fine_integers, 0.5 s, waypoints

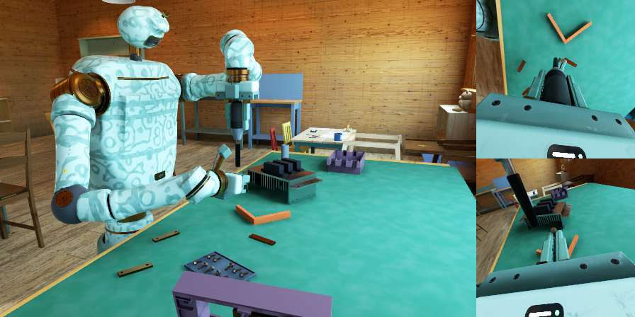R 500 -68 160, 17 97 -17, 98 -17 0, 4. L 476 -55 309, 0 0 -100, 100 1 0, 37. Base. Camera 880 -937 445, -40 88 -23, 91 41 -1
50031,-6796,15955,-14754,-12385,-12364,355,47609,-5459,30858,22113,22313,-94,3729,0,0,0

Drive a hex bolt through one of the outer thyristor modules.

50006,-6802,15978,-14753,-12382,-12360,0,48516,-5594,30765,22626,21730,-2,2730,-18,-26,1
